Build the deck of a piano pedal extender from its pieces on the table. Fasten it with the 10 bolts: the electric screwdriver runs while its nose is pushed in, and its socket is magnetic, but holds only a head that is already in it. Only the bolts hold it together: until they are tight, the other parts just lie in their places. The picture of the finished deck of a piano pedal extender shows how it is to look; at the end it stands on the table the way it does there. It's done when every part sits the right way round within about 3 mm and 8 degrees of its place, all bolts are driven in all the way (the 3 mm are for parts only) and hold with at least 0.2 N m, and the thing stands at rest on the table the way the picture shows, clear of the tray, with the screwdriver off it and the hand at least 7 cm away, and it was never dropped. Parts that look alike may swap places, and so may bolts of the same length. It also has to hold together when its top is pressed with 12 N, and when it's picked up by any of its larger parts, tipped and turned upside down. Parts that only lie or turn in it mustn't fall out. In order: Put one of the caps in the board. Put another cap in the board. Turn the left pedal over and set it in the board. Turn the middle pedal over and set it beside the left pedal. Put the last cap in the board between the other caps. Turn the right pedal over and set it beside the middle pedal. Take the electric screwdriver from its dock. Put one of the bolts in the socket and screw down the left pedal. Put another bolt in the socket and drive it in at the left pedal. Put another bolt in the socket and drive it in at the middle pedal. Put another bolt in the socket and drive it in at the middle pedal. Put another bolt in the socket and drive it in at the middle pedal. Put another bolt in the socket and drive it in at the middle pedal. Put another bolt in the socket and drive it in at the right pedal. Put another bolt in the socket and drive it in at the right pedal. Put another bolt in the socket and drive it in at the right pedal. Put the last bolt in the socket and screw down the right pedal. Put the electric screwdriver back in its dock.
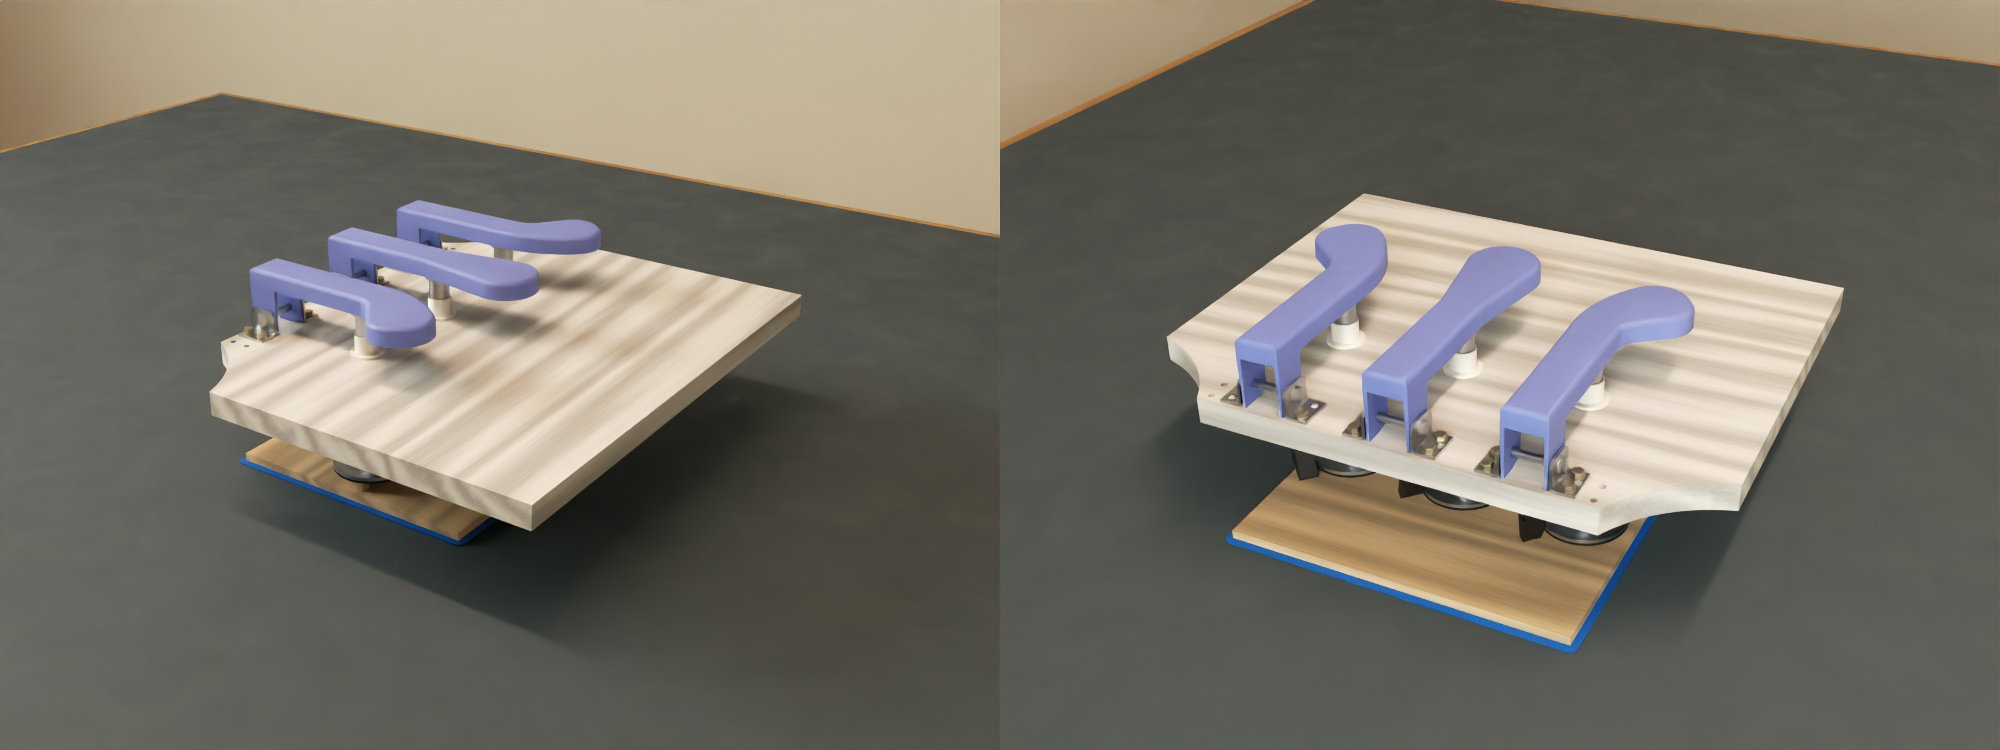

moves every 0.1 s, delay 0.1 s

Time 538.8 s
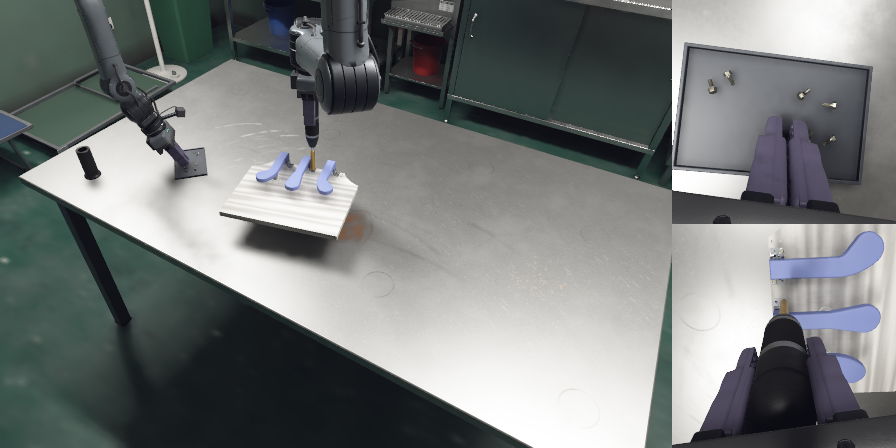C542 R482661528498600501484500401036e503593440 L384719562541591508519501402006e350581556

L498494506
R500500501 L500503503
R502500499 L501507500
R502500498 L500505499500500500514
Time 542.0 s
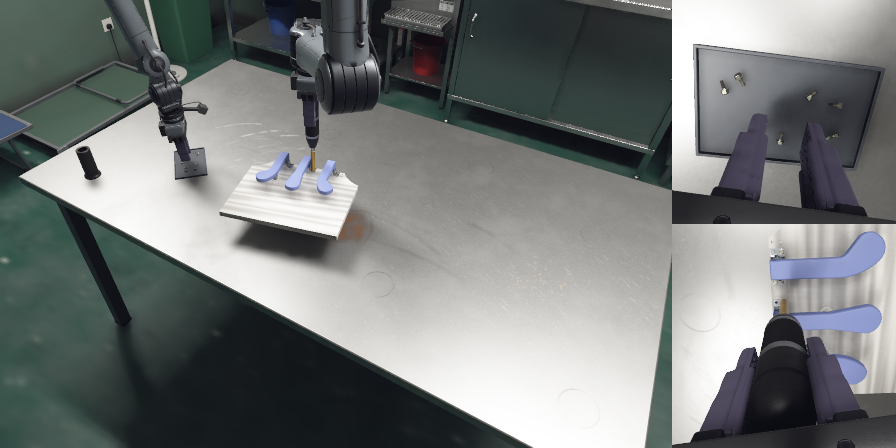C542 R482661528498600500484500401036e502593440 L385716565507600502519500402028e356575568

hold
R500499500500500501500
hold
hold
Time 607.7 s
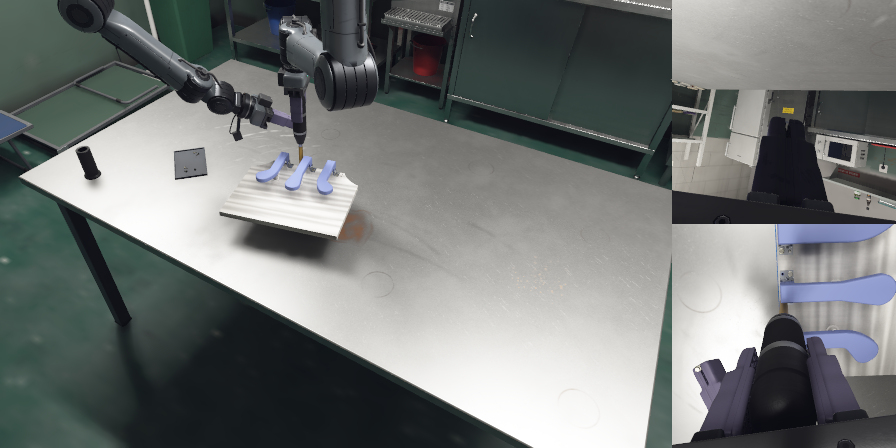C542 R474662534497600500484499401036e502595447 L468685558586547521476500597001e361594533

R500499500
hold
R500500500
R500500500
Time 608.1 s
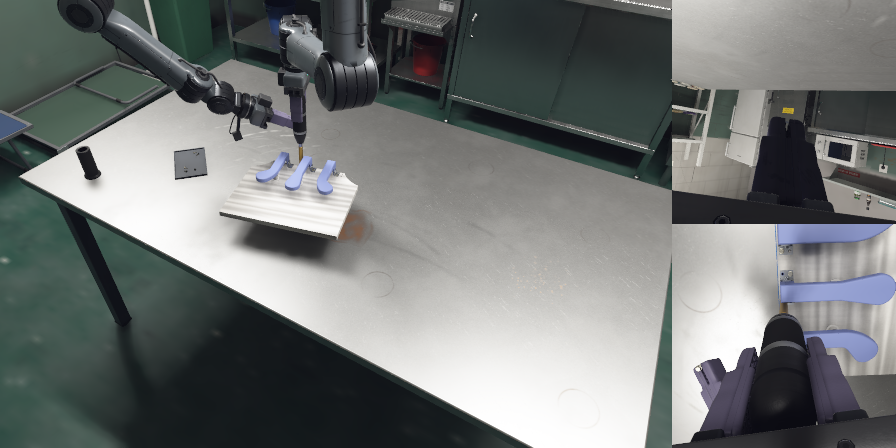C542 R474662534498600500484500401036e503595447 L468685558586547521476500597001e361594533

hold
hold
hold
hold
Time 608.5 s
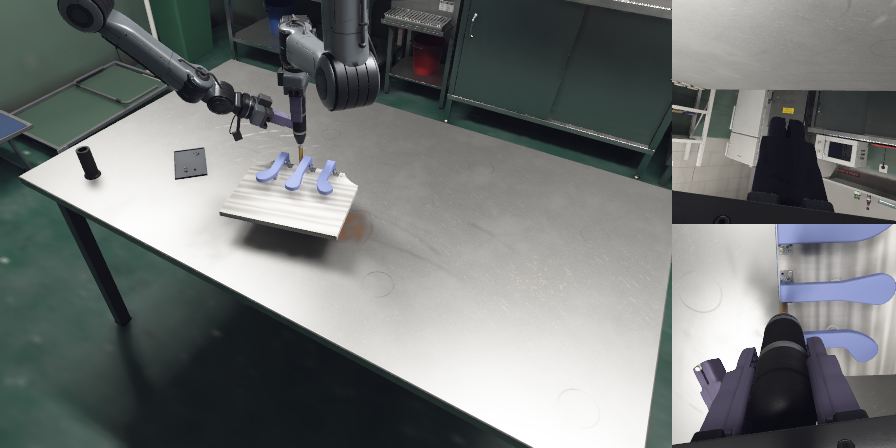C542 R474662534498600500484500401036e503595447 L468685558586547521476500597001e361594533

hold
hold
hold
hold
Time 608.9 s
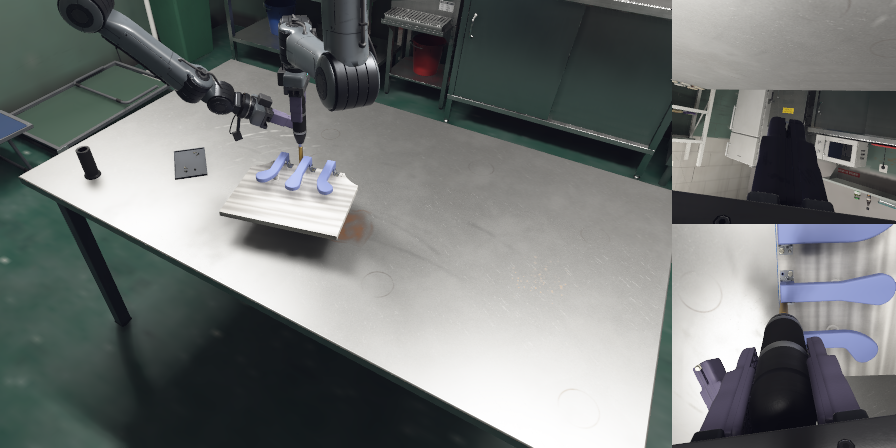C542 R474662534498600500484500401036e503595448 L468685558586547521476500597001e361594533

hold
hold
hold
hold
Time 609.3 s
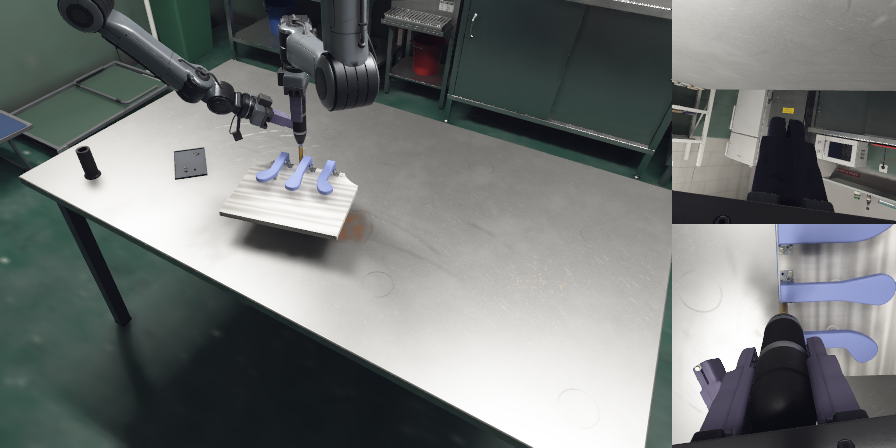C542 R474662533498600500484500401036e503595447 L468685558586547521476500597001e361594533

hold
hold
hold
hold
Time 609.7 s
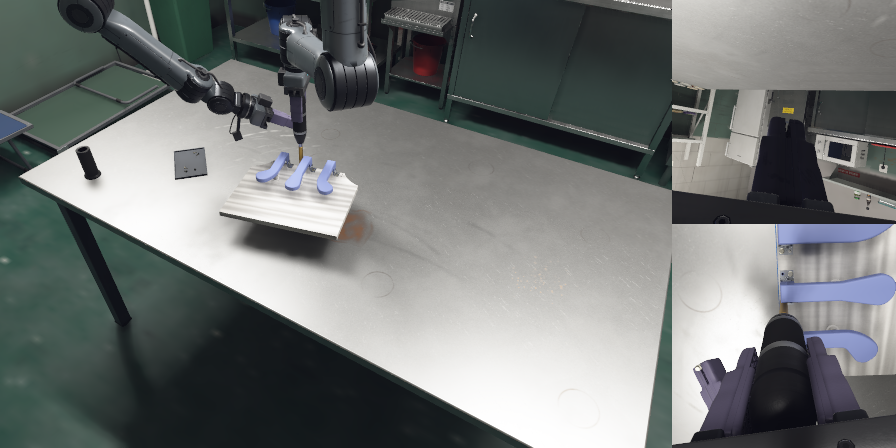C542 R474662533498600500484500401036e503595447 L468685558586547521476500597001e361594533

R500502500
R500503500
R501504500
R500504500
